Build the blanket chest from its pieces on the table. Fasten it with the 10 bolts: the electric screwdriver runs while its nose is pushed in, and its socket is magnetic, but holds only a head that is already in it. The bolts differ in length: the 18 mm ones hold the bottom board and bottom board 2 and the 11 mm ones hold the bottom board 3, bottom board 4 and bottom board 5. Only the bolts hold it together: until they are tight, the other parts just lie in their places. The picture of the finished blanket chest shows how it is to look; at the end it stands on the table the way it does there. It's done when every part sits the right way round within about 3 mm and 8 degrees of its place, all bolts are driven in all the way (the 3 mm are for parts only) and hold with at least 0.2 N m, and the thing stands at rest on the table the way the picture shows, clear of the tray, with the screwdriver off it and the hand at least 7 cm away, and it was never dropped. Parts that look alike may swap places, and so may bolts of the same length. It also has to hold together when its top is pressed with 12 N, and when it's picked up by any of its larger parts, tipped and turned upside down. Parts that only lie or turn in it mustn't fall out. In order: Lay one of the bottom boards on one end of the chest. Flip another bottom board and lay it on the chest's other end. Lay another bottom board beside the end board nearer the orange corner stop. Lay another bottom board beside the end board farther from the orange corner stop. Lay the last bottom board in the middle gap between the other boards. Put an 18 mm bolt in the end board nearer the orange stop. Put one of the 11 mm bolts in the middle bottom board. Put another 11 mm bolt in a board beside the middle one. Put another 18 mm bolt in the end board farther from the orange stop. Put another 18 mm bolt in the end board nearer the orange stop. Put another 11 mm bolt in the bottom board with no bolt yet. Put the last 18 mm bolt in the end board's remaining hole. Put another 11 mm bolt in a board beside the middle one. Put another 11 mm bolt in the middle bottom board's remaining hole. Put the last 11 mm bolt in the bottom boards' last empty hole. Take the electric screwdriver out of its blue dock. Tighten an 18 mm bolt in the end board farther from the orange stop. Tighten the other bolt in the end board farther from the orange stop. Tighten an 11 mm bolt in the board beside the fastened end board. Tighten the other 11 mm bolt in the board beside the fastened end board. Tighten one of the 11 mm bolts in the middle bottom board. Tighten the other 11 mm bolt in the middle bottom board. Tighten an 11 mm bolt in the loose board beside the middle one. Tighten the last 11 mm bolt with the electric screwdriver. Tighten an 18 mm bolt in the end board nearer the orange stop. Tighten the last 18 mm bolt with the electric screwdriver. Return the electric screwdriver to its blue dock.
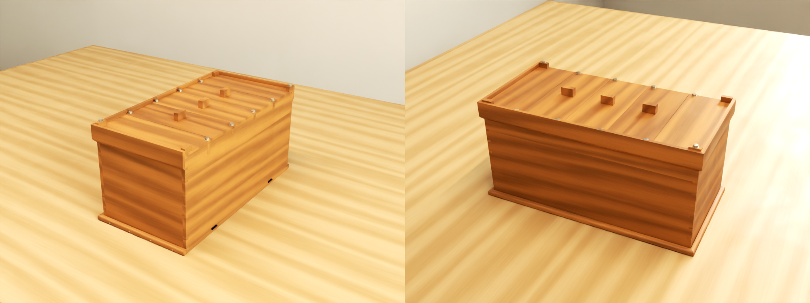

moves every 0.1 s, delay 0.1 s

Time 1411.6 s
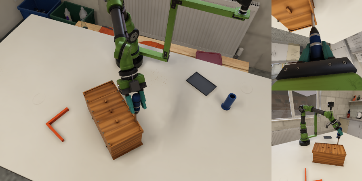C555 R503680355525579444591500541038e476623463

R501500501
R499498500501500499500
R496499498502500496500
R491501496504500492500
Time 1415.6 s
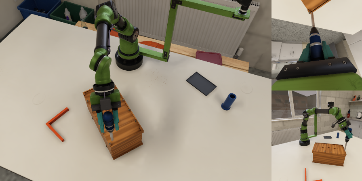C555 R479671330510579439599499516038e471634442

hold
hold
hold
hold
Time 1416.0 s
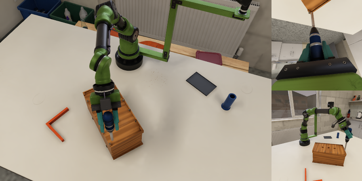C555 R479671330510579439599499516038e471634442

hold
hold
hold
hold
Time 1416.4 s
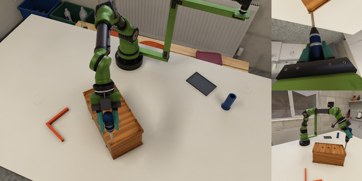C555 R479671330510579439599499516038e471634442

hold
hold
hold
hold
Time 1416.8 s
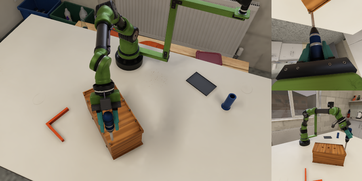C555 R479671330510579439599499516038e471634442

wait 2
R500500500
R498502499
R497504498
R497504498
